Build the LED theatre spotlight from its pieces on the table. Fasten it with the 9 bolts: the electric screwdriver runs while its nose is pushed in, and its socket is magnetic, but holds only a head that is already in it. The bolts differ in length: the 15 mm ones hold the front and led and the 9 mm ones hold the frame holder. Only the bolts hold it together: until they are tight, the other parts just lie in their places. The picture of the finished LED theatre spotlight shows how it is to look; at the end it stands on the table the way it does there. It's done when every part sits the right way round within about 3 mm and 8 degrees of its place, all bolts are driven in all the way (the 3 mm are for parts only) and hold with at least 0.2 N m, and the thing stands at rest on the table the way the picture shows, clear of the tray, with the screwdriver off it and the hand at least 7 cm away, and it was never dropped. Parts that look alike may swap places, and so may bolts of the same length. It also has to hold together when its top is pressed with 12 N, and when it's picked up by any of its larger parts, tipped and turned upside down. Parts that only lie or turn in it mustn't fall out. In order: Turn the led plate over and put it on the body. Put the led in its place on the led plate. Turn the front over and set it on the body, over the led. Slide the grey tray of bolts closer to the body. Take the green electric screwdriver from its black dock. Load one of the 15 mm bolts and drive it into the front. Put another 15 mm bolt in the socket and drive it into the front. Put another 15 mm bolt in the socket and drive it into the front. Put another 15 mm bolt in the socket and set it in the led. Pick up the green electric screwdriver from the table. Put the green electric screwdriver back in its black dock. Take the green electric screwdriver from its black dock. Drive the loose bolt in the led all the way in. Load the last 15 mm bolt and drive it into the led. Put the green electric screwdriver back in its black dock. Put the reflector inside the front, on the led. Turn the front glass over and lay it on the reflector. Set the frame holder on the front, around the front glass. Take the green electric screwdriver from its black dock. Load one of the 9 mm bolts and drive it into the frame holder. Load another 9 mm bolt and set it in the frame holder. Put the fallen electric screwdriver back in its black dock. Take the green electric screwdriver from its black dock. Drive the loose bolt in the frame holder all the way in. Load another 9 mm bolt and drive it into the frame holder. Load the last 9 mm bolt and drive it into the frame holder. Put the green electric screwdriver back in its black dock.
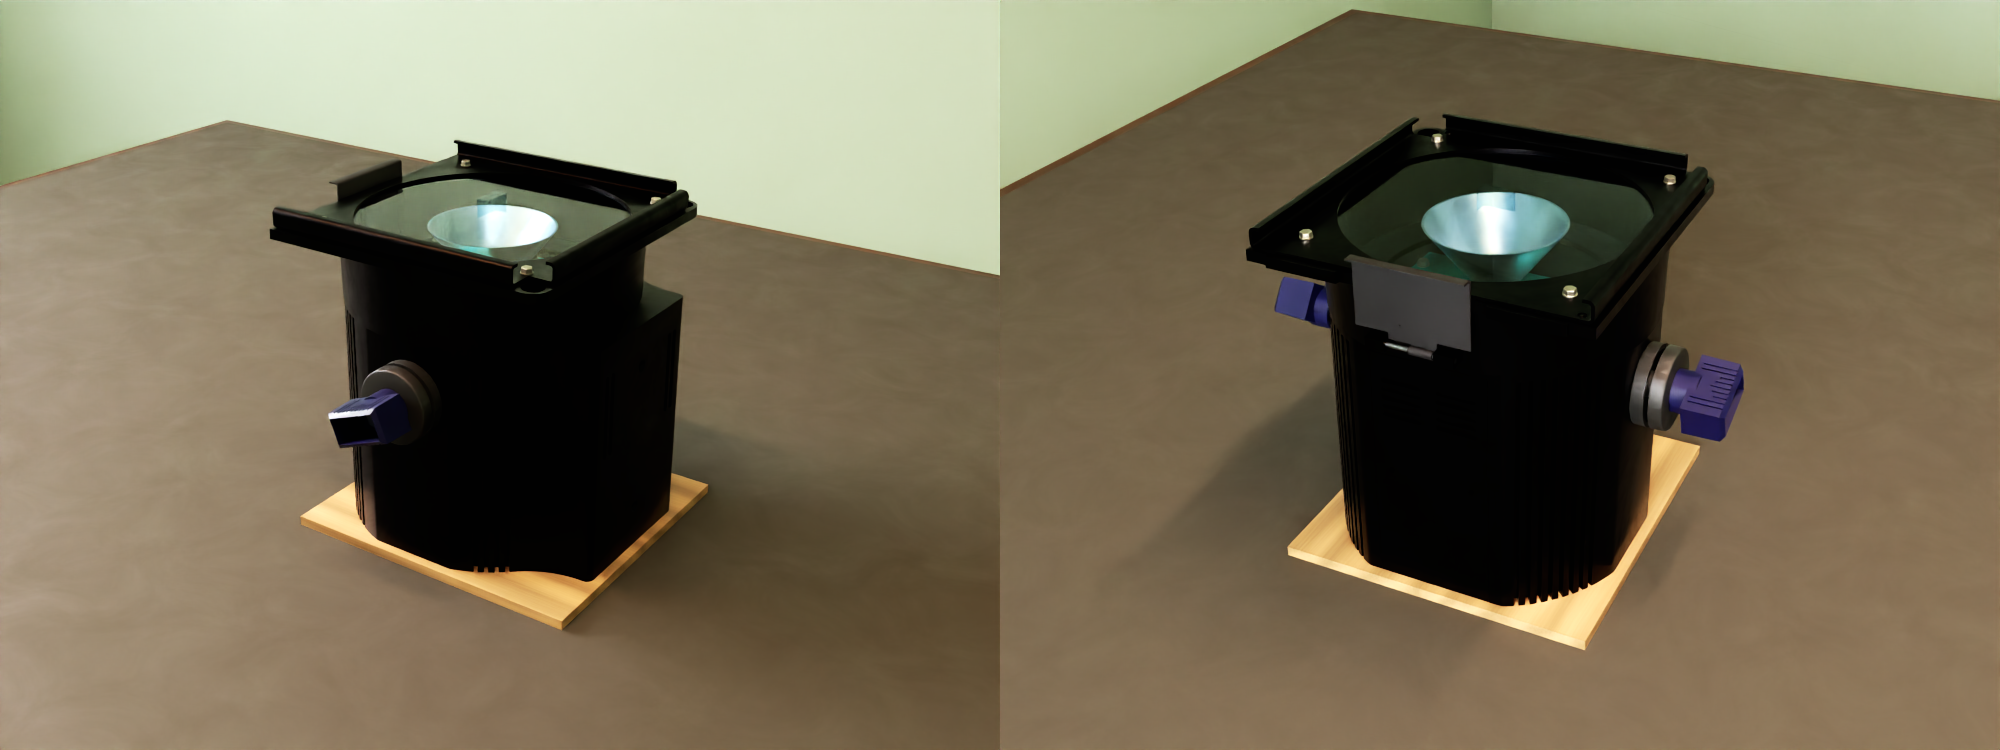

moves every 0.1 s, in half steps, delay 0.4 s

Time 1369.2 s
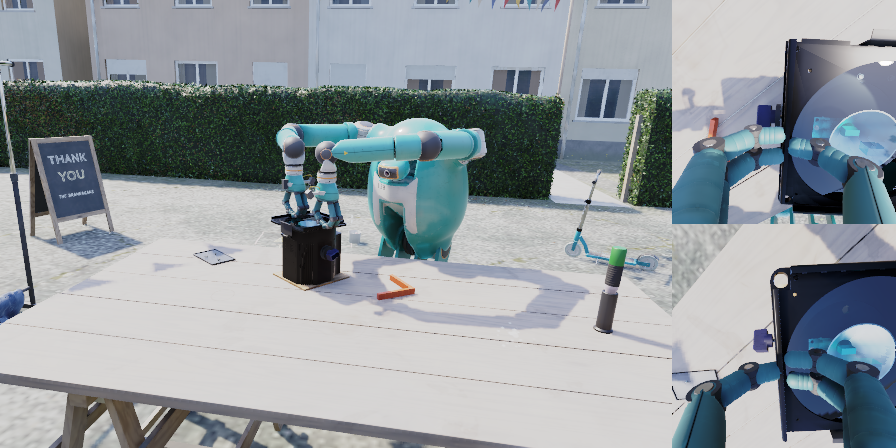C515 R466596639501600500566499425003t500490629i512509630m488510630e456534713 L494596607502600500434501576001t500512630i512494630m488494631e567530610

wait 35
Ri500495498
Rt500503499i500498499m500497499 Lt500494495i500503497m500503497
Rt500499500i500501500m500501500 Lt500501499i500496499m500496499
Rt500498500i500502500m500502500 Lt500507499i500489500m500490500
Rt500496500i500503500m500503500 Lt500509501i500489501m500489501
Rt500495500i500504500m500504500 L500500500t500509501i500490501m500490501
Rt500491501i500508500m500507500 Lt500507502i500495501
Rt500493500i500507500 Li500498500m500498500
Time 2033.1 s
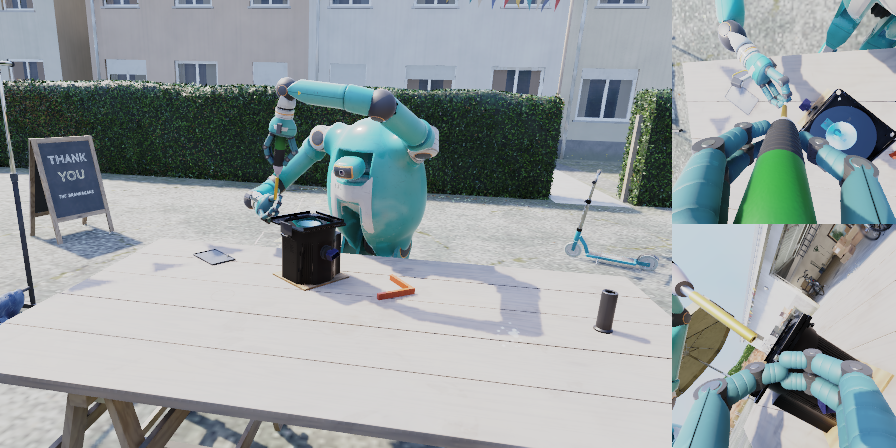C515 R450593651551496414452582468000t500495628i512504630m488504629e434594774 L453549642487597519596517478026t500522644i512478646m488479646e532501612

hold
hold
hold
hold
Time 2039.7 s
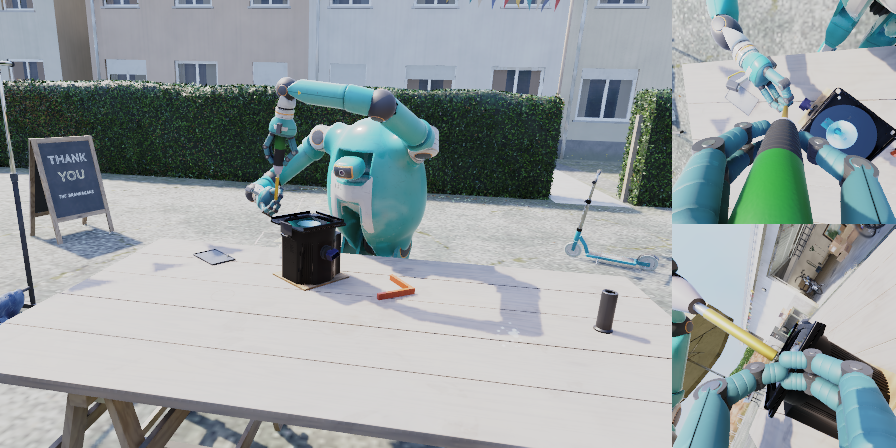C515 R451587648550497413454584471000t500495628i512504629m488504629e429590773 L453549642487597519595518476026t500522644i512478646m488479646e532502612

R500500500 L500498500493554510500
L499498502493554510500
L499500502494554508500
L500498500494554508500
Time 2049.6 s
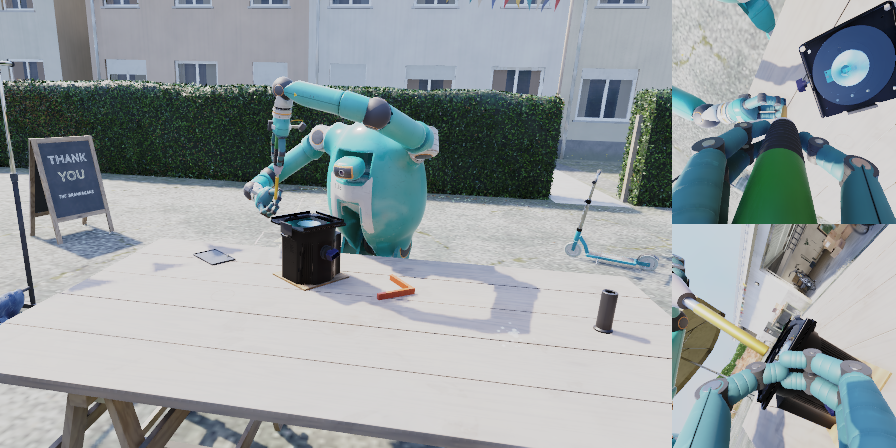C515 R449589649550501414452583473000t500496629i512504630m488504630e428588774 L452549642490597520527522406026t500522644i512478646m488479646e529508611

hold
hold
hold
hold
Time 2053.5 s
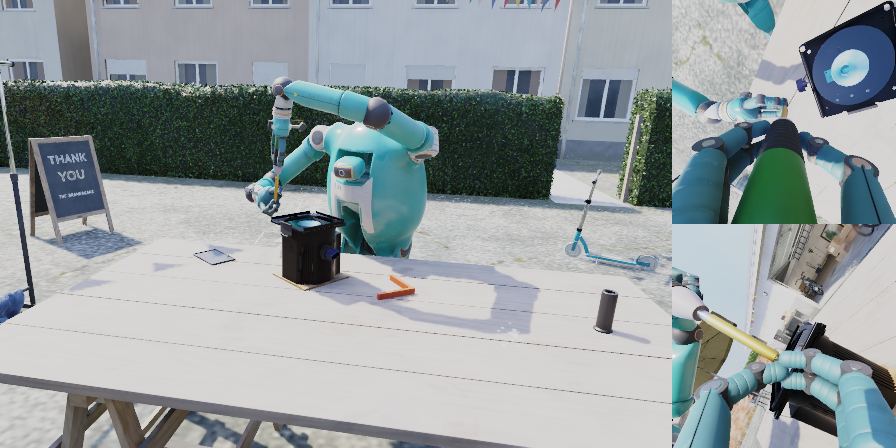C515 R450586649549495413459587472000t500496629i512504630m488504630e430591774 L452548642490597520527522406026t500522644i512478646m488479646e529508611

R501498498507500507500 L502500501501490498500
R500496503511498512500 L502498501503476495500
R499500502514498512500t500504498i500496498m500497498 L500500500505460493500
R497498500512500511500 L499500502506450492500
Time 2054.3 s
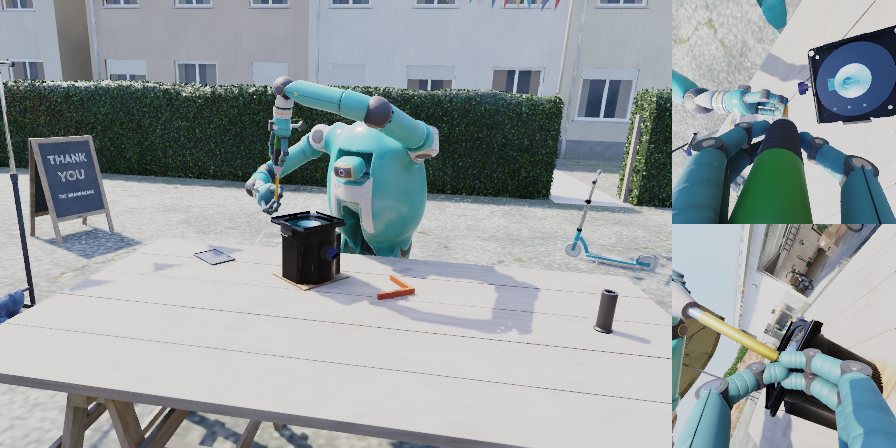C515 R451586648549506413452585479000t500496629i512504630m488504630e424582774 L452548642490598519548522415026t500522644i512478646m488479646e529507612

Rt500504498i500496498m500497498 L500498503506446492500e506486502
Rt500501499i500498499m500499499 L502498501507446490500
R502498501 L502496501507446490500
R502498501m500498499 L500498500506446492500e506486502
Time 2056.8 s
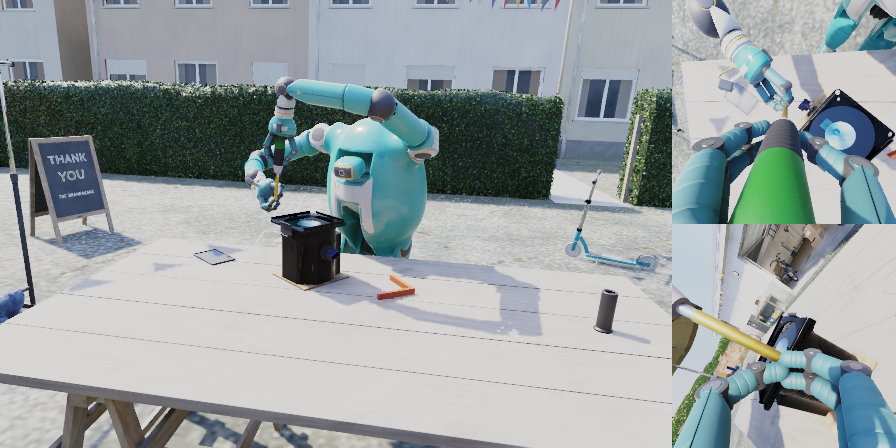C515 R450585649548520415444582487000t500496629i512504631m488504630e415567773 L453548642487597519596517478026t500522644i512478646m488479646e532502612

R498514503
hold
hold
Rt500501500
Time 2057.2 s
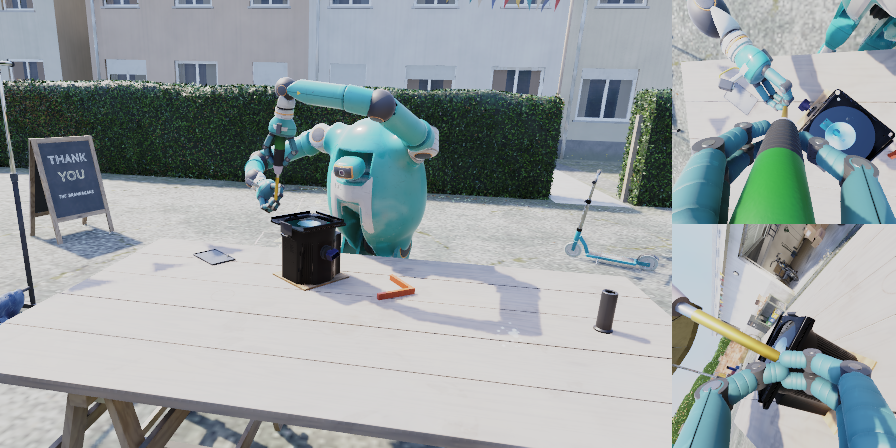C515 R450586649548520415444582487000t500496629i512504631m488504630e416568773 L453549642488597519596517478026t500522644i512478646m488479646e532502612

hold
hold
Rm500499500
hold
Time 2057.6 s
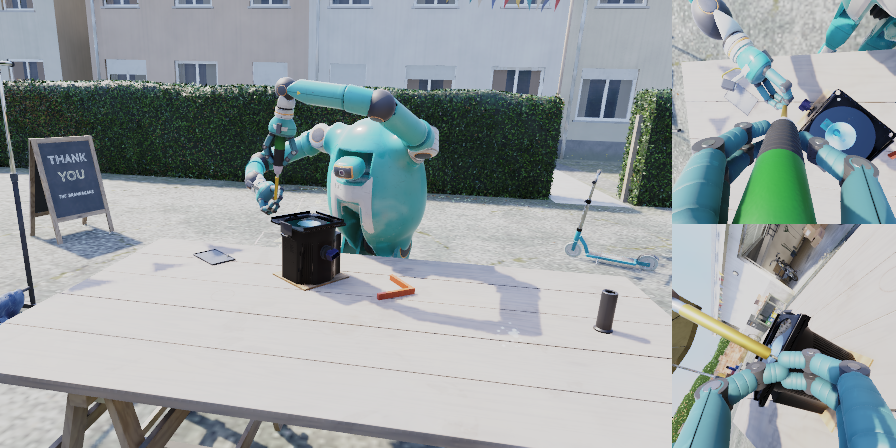C515 R450588649548520415444582487000t500496629i512503630m488504630e417570774 L453549642487597519596517478026t500522644i512478646m488479646e532502612

hold
hold
hold
hold
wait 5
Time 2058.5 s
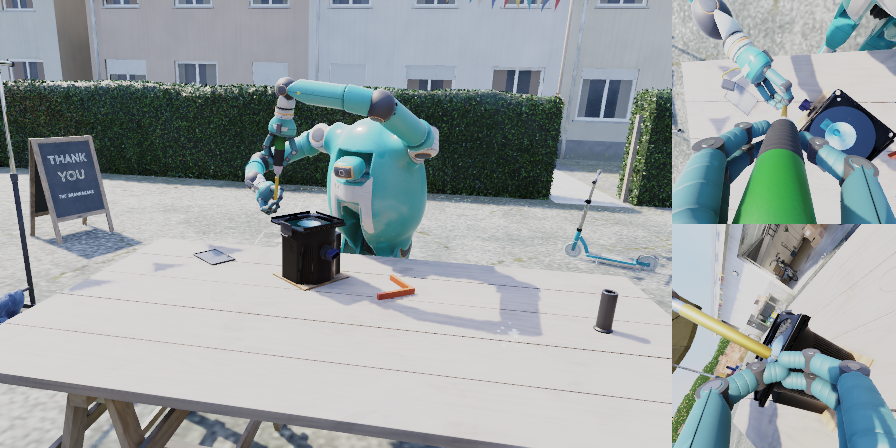C515 R450588649548520415444582487000t500496629i512503630m488504631e416570773 L453549642487597519596517478026t500522644i512478646m488479646e532502612

hold
hold
hold
hold
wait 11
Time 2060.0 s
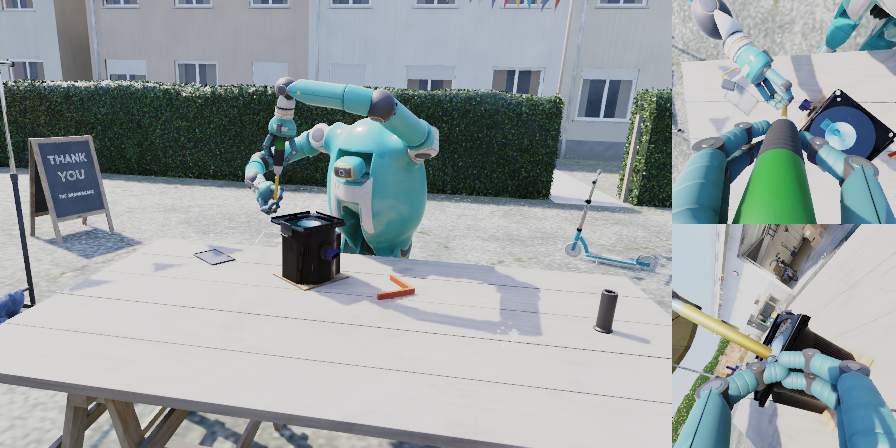C515 R450588649548520415444582487000t500496629i512503630m488504631e416570773 L453549642487597519596517478026t500522644i512478646m488479646e532502612

hold
hold
hold
hold
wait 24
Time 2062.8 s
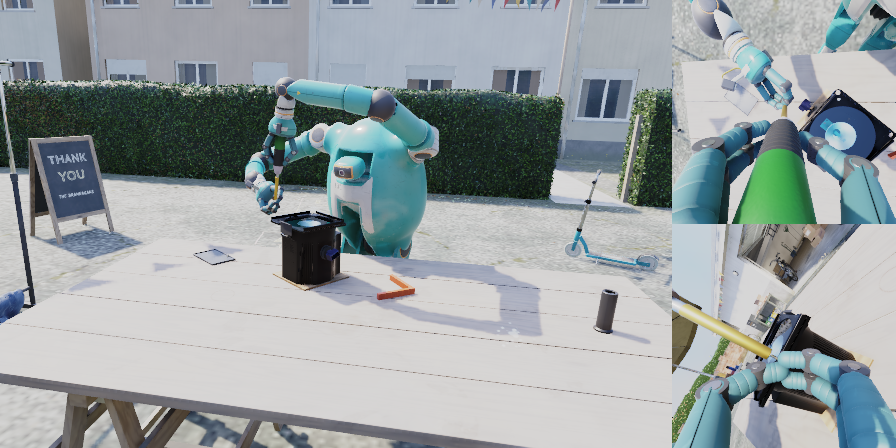C515 R450588649548520415444582487000t500496629i512503630m488504631e416570773 L453549642487597519596517478026t500522644i512478646m488479646e532502612

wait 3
R498502503t500500499i500501500m500499499
R494504513t500497500i500503500m500502499
R490504522t500493501i500507501m500506500
R489504526t500491501i500509500m500508500
R491504520
R495502511m500504500
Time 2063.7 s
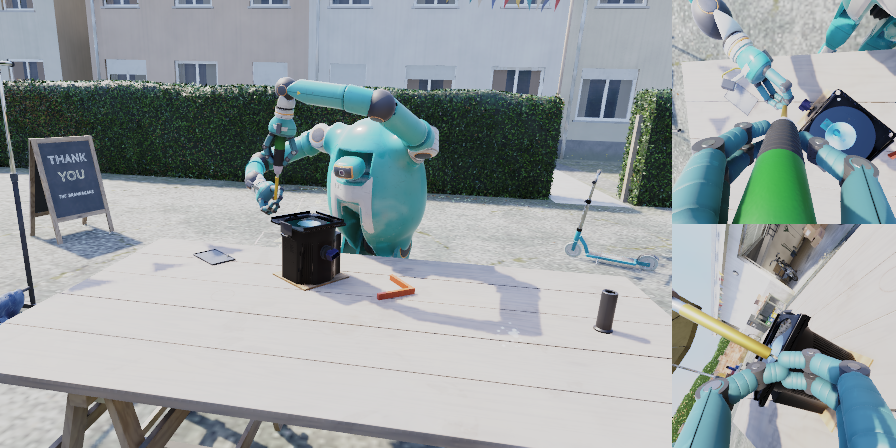C515 R450588650548520415444582487000t500496629i512503630m488504631e417570774 L453549642487597519596517478026t500522644i512478646m488479646e532502612

hold
R498500499
hold
hold
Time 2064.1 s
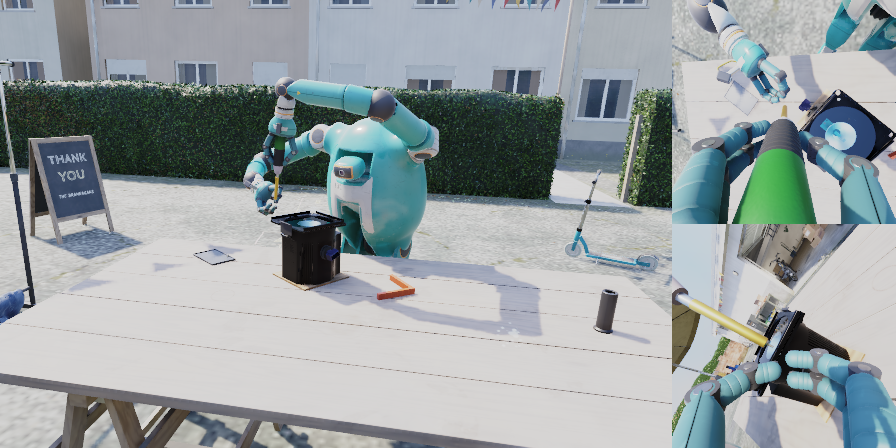C515 R448589654548520415444582487006t500488630i512511630m488511630e419570779 L453549642487597519596517478026t500522644i512478646m488479646e532502612

hold
hold
hold
hold
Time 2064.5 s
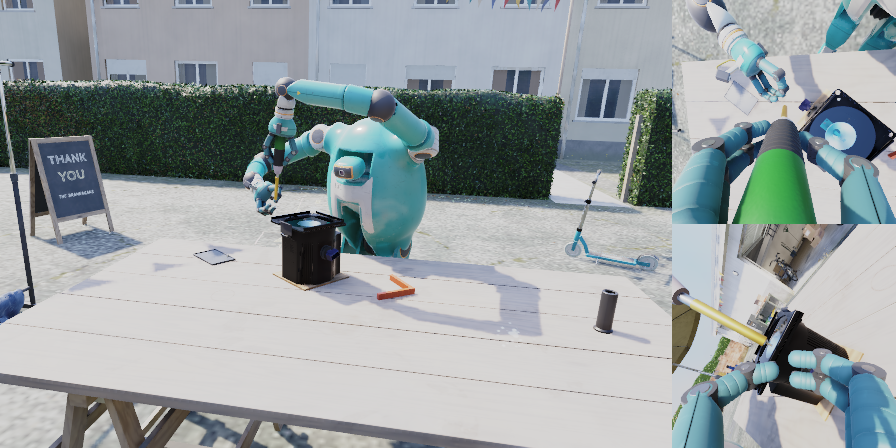C515 R447589654548520415444582487009t500486630i512513630m488513630e419570779 L453549642487597519596517478026t500522644i512478646m488479646e532502612

hold
hold
hold
hold
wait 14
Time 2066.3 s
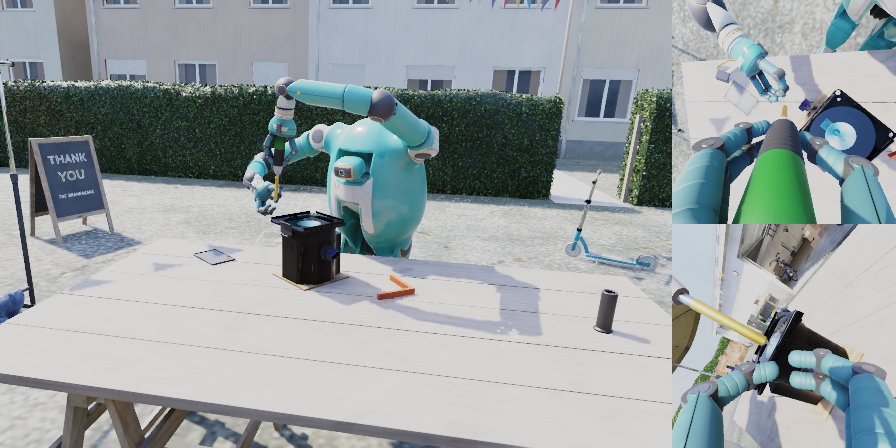C515 R447589654548520415444582487009t500486630i512513630m488513630e419570779 L453549642487597519596517478026t500522644i512478646m488479646e532502612

hold
hold
hold
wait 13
R497502500499500504500t500498499i500502500m500502500
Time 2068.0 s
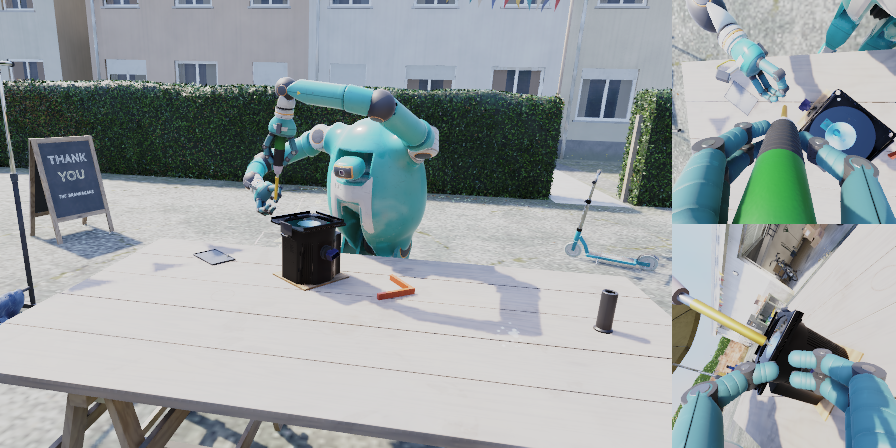C515 R447589654548520415444582487009t500486630i512513630m488513630e419570779 L453549642487597519596517478026t500522644i512478646m488479646e532502612

R482512509502496526500 L505488496
R464524514503490548500t500496500i500504500m500503500 L516480491
R452536510505484567500 L548486480497500498500
R451550505508478576500t500496500i500504500m500504500 L581500468492500494500
R450552499510470580500 L595506461490500493500e578488462
R448552498511466578500t500497500i500503500m500504500 L598508461492500494500
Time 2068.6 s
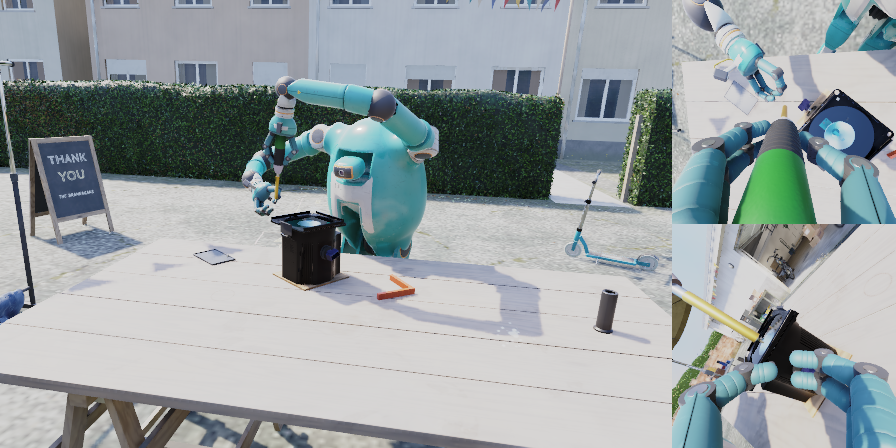C515 R444591656547527416434574487012t500485629i512514630m488514630e418568779 L453547641487597519596517478026t500522644i512478646m488479646e532502612

R448552498513460575500t500497500i500503500m500503500 L597508463492500494500
R448552498516456572500t500497500i500504500m500503500 L596506464490500493500e585494476
R448552498519452567500t500497500m500503500 L597504463490500493500
R447554499523448565500t500497500i500503500m500503500 L597504463490500493500
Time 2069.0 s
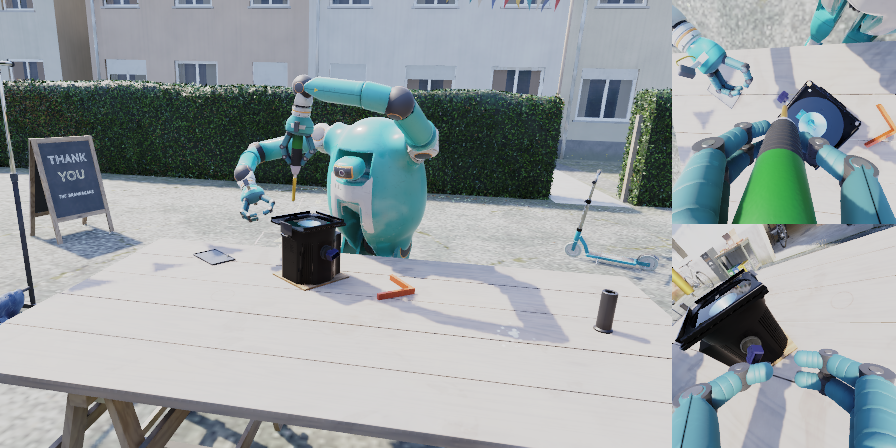C515 R433602657539556427408528473020t500481629i512518630m488518630e413559775 L471548634490599513597512477026t500522644i512478646m488479646e544499605

R450556499525442562500t500496500i500503500m500504500 L587510466492500494500
R452552498527440555500i500503500e491494428 L573516473493500495500e567502495
R452552496531438551500t500496500i500504500m500504500 L541526483
R450552495532438544500 L512528494
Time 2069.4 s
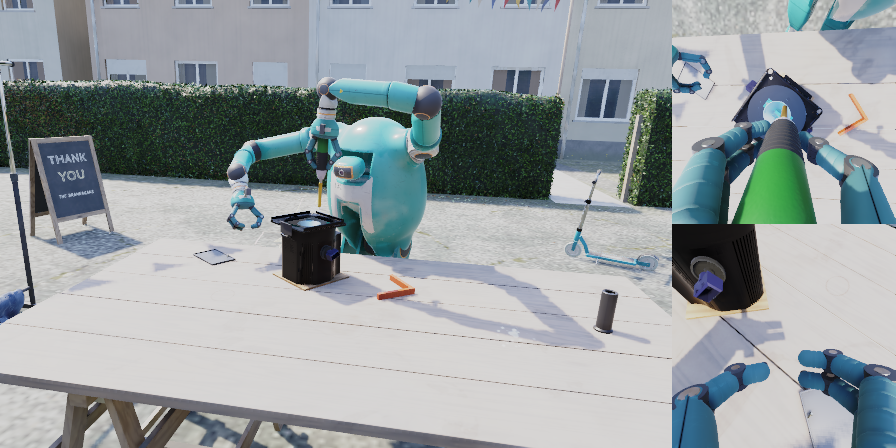C515 R422615657525581446419486443027t500477629i512522630m488522631e410556764 L492549626494600506597507477026t500522644i512478646m488479646e563498599

R459556496530448533500t500497500i500503500m500503500 L498520499
R471552497523462523500
R486546500511478512500 L502498501
R497538500
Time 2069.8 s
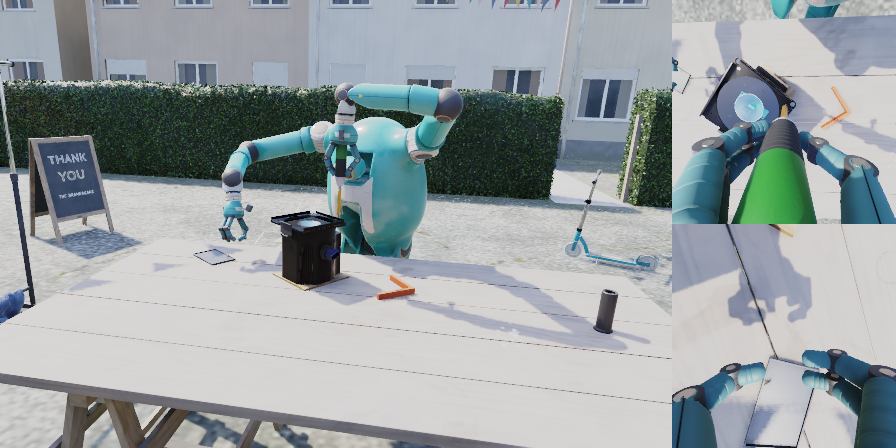C515 R410627657507596473463477410035t500473629i512526630m488526631e408556748 L505554621496600502597504477026t500522644i512478646m488479646e578500597

R502522501
R502508501
R500500500
hold
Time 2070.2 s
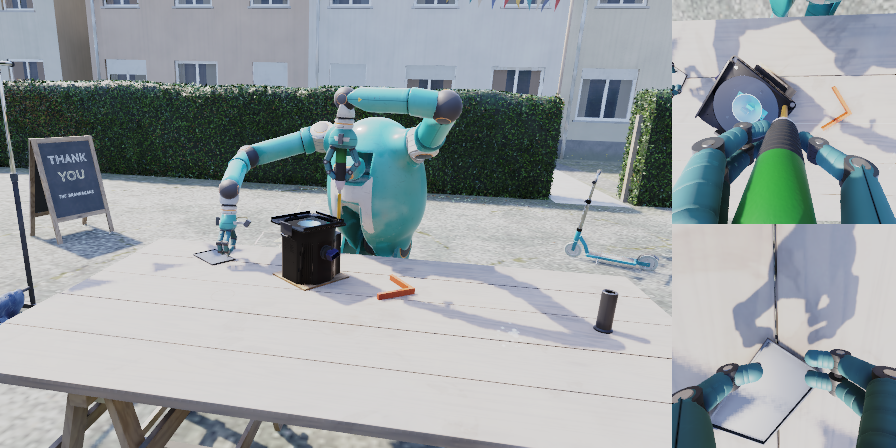C515 R404638657498599487489486402040t500471629i512528630m488528631e410559736 L505556621497600502597504477026t500522644i512478646m488479646e577501597

hold
hold
hold
hold
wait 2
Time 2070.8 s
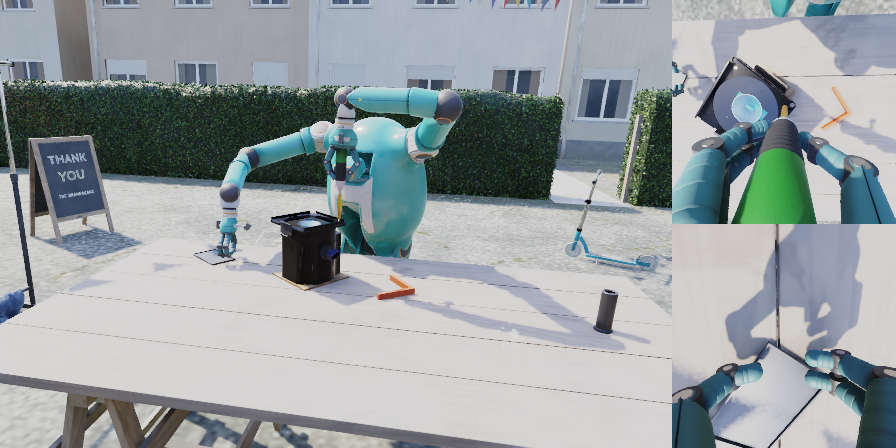C515 R405640657498599486489486402040t500471629i512528630m488528631e410560736 L505556621497600502597504477026t500522644i512478646m488479646e578501597

hold
hold
hold
hold
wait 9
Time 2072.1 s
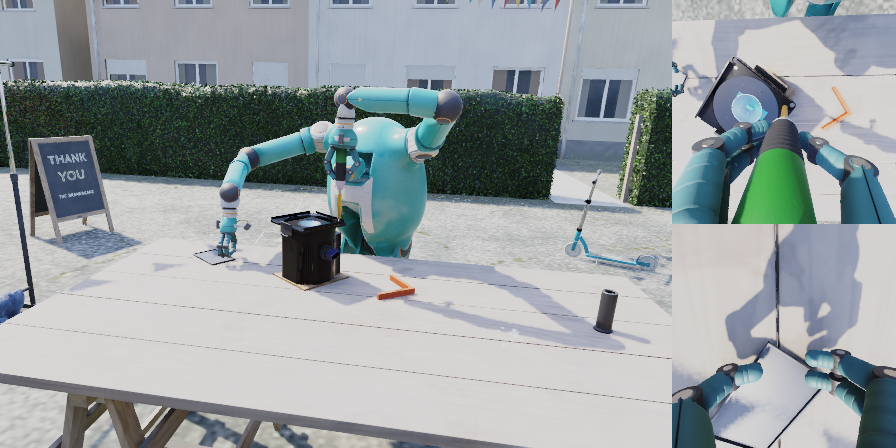C515 R405640657498599486489486402040t500471629i512528630m488528631e410560736 L505556621497600502597504477026t500522644i512478646m488479646e578501597

hold
hold
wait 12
R500504500 L500502500
R501510498 L500506500
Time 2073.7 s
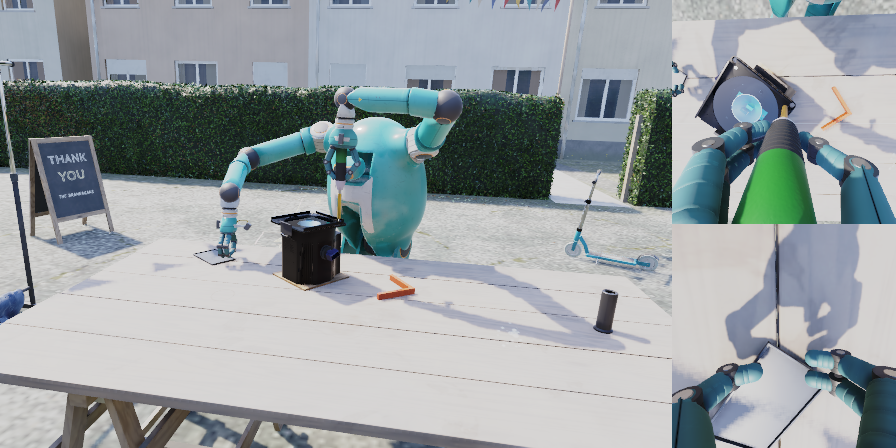C515 R405640657498599486489486402040t500471629i512528630m488528631e410560736 L505556621497600502597504477026t500522644i512478646m488479646e578501597

R498510499 L501506498
R493506500 L501504498
R490502500 L500504500
R489500502 L500504500
R489500502
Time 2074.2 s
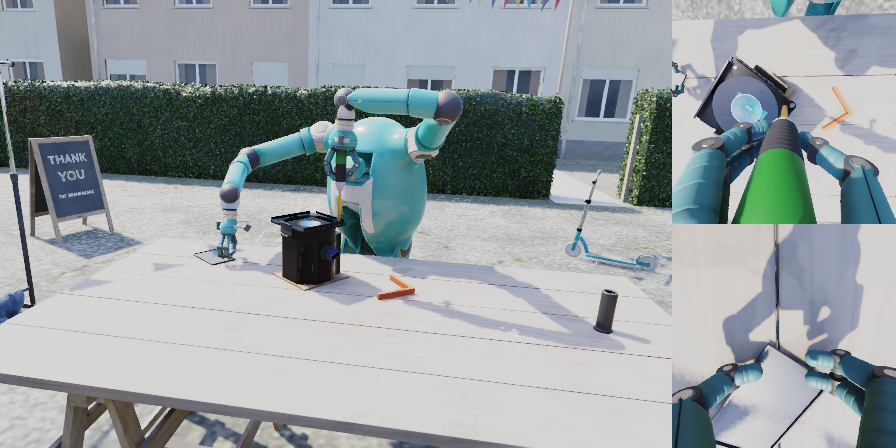C515 R405641656498599486489486402040t500471629i512528630m488528631e410561736 L504557621497600502597504477026t500522644i512478646m488479646e578501597

R489500502
R488500504
R486500502
R482500502
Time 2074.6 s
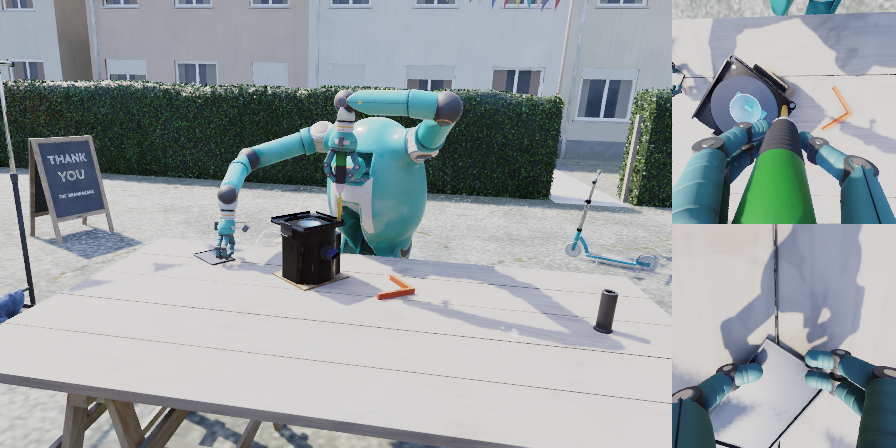C515 R403642657498599486489486402040t500471629i512528630m488528631e410561736 L505558621497600502597504477026t500522644i512478646m488479646e578502596

R482502502
R483502500
R483502500
R484500501
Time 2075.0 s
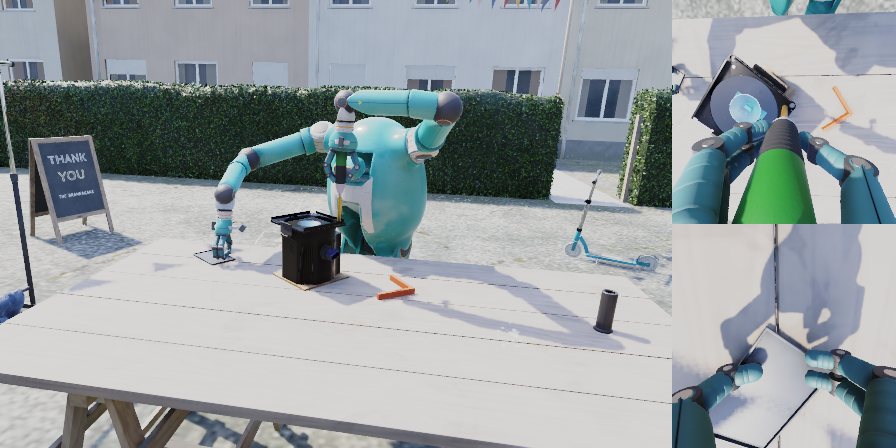C515 R400642657498599486489486402040t500471629i512528630m488528631e410561736 L505558621497600502597504477026t500522644i512478646m488479646e578502596

R486498502
R492488501
R500476500
R504470501
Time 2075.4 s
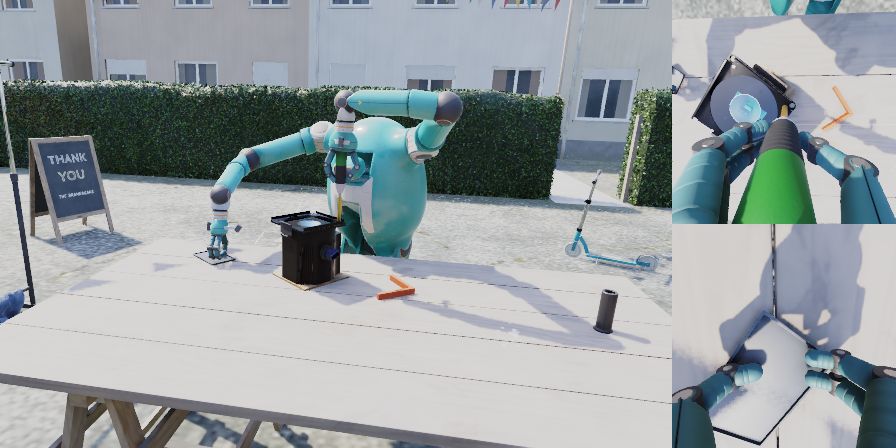C515 R396642657498599486489486402040t500471629i512528630m488528631e411561735 L505558621497600502597504477026t500522644i512478646m488479646e578502596

R504474501
R503486500
hold
hold
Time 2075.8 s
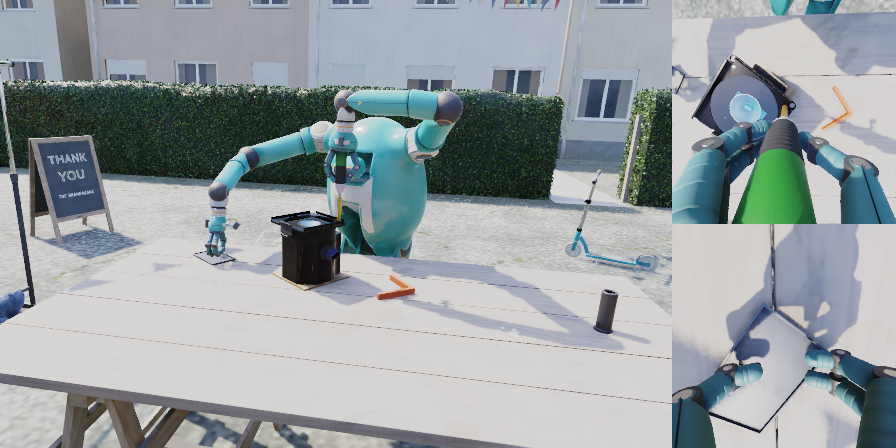C515 R395639657498599486489486402040t500471629i512528630m488528631e410560736 L505558621497600502597504477026t500522644i512478646m488479646e578502596

hold
hold
hold
hold
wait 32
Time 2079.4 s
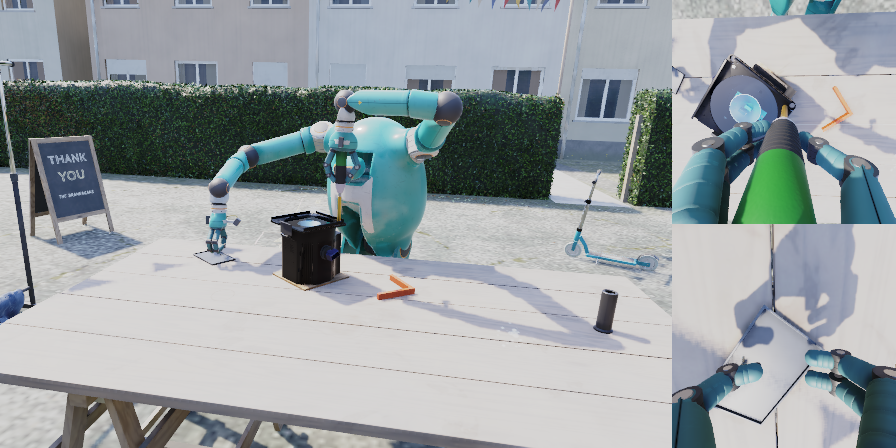C515 R395636658498599486489486402040t500471629i512528630m488528631e409558737 L505558621497600502597504477026t500522644i512478646m488479646e578502596

R500498500t500502501i500498500m500498500
R494490501503490502500t500504500i500499500 L502500501
R487480501505476503500t500504500i500498500m500497500e495480489 L500502503
R474462499509452504500t500504500i500495500m500495500 L500506503m500514496
R464442499512430504500t500505500i500493500m500493500 L500508500
R458434500514418505500t500502500i500498500m500498500 L500510500
R454436502515416503500t500502499i500497499m500497499
R463462501512432501500t500506496i500494497m500494497 L502508501
